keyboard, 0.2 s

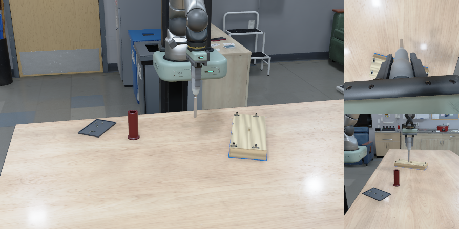R 86 526 1536, 0 100 0, -22 0 97, 35. Base. Camera 771, 0 39 92, 100 0 0

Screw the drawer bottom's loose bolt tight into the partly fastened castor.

> d30 f6 s5 e8 x34
